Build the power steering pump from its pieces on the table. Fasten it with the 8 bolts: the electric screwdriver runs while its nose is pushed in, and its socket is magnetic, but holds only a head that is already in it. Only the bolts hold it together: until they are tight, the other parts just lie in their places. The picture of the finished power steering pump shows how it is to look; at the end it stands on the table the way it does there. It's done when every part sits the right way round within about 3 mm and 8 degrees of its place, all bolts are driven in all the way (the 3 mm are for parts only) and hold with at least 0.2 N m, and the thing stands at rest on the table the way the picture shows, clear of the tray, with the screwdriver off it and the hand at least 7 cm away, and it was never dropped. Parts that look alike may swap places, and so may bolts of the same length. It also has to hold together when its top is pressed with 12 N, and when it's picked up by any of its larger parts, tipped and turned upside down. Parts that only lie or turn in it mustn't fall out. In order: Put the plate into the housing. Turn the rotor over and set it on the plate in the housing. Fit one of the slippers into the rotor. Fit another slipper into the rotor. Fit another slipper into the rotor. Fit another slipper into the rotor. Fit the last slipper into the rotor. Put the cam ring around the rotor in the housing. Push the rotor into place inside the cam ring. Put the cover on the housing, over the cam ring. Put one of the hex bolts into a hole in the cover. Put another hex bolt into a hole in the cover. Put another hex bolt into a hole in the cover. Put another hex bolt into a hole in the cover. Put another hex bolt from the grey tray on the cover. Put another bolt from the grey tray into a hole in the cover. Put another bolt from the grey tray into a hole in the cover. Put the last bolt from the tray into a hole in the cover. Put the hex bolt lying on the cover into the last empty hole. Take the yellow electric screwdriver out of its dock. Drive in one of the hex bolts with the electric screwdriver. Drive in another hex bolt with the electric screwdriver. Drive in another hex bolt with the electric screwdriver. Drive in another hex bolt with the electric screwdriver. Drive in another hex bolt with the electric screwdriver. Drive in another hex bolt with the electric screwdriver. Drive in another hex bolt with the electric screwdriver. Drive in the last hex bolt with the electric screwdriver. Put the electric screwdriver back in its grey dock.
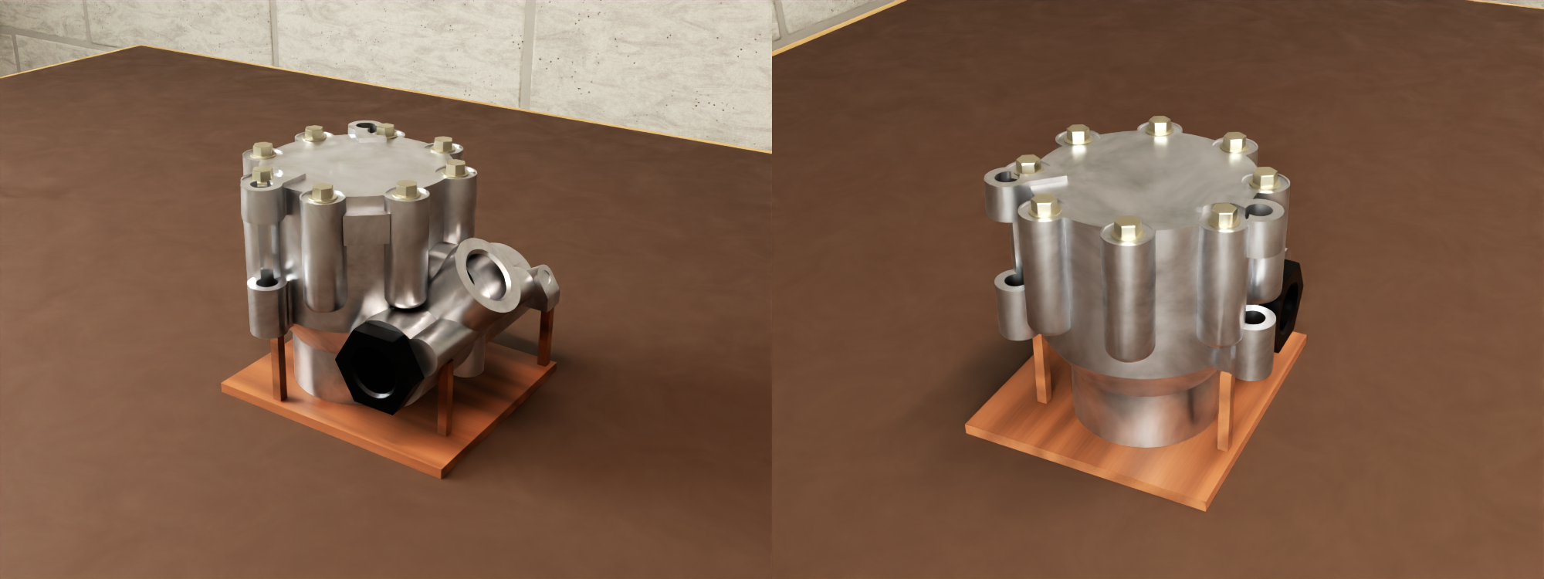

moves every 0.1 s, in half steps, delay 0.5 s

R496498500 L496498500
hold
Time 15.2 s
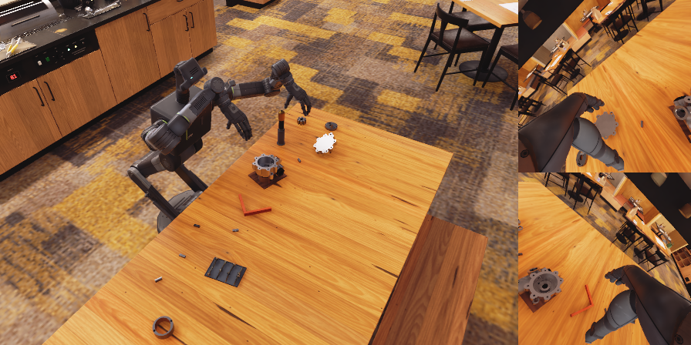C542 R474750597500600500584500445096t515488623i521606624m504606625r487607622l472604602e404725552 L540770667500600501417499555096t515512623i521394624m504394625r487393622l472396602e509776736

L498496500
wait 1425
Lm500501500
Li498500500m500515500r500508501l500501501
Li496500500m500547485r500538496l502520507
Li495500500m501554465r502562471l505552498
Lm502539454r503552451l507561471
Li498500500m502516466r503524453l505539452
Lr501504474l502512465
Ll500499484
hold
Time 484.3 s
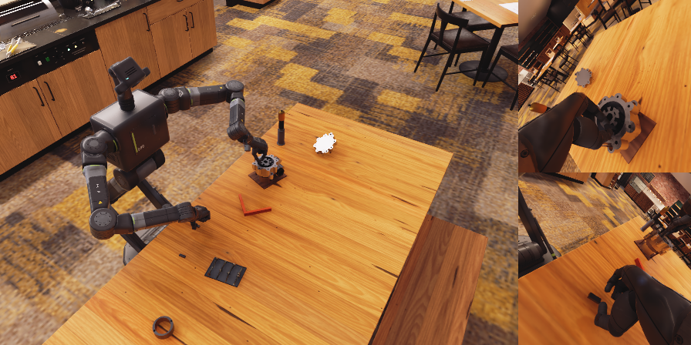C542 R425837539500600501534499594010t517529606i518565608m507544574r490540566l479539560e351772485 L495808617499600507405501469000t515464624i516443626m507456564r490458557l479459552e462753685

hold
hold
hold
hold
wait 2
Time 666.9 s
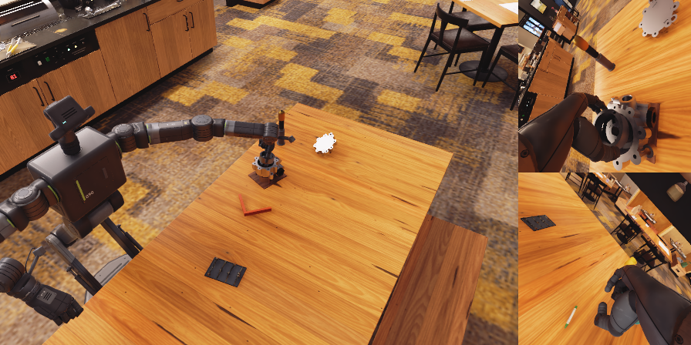C542 R355767394500600500598500478011t517529606i517565608m506544574r490540566l479539560e258743412 L504805621480598492493490401068t515496625i524413626m506413626r490457556l478458551e432750602

L492498498
L492498498502500496500
L492496498502500494500
L492496498504500490500
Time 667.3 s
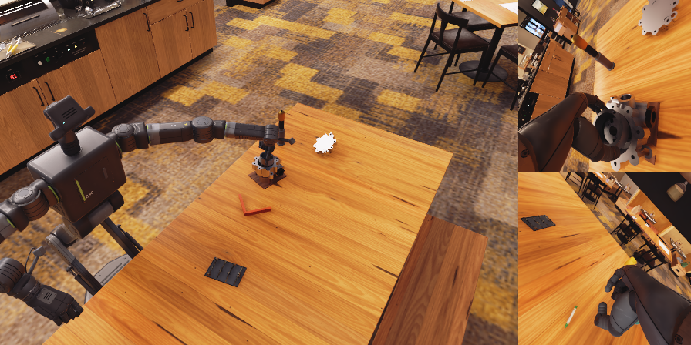C542 R355767394500600500598500478011t517529606i517565608m506544574r490540566l479539560e258743412 L504807621479597492493490401068t515496625i524413626m506413626r490457556l478458551e432751601

L492496498505500488500
L492498500505500488500
L492498498505500488500
L492498498504500490500
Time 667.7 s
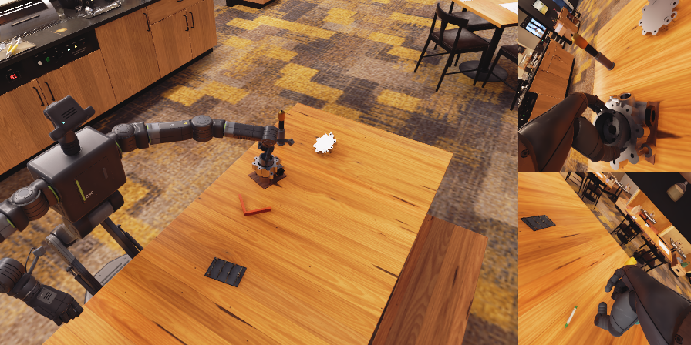C542 R355767394500600500598500478011t517529606i517565608m506544574r490540566l479539560e258743412 L504808620481598493492492401068t515496625i524413626m506413626r490457556l478458551e431751606

L494496496504500490500e491494520
L494496498502500492500t500483499i499510499m501510499
L496496498502500494500
hold
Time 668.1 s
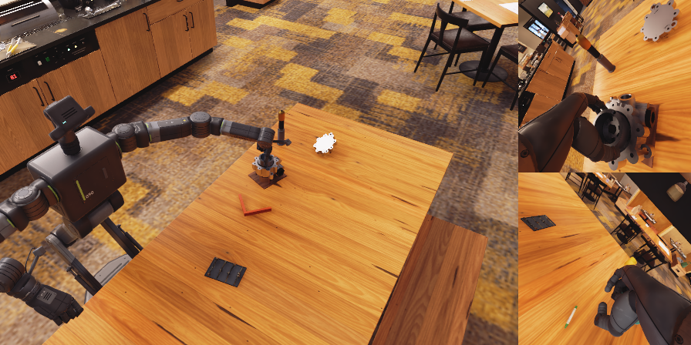C542 R355767394500600500598500478011t517529606i517565608m506544574r490540566l479539560e258743412 L503808620489599497492496400068t515496625i524413626m506413626r490457556l478458551e428752614

L498496500
L498494500500500498500m500509499
hold
hold
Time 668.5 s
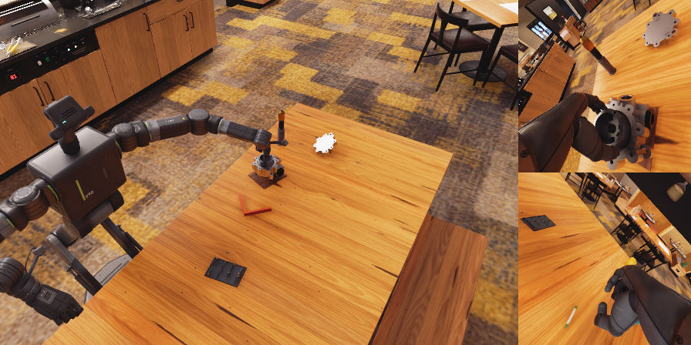C542 R355767394500600500598500478011t517529606i517565608m506544574r490540566l479539560e258742412 L502808620495600499492499400066t515495624i524415625m507414626r490457556l479458551e426751617

hold
Lt501482500
hold
hold
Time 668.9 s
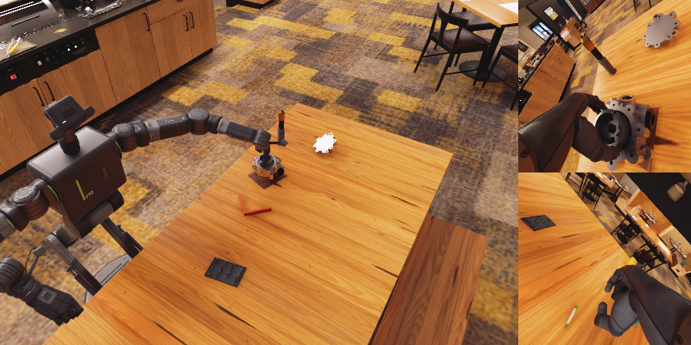C542 R355767394500600500598500478011t517529606i517565608m506544574r490540566l479539560e258742412 L502808620496600500492499400066t514495624i524415625m507415626r490457556l479458551e426751618

hold
Lt502481499
hold
hold
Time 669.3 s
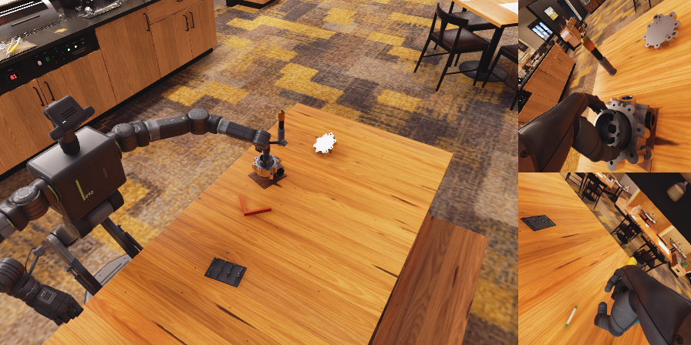C542 R355767394500600500598500478011t517529606i517565608m506544574r490540566l479539560e258742412 L502808620496600500492499400066t515495625i524415625m507415626r490457556l479458551e426751618

hold
hold
hold
L498496500
Lt500482499
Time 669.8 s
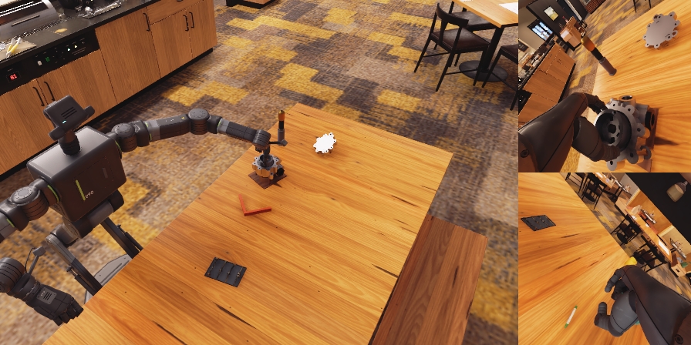C542 R355767394500600500598500478011t517529606i517565608m506544574r490540566l479539560e258742412 L502809620496600500492499400066t515495625i524415625m507415626r490457556l479458551e426751618

hold
hold
hold
Lm499509498
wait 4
L498496500502498504500
L498496500504500506500
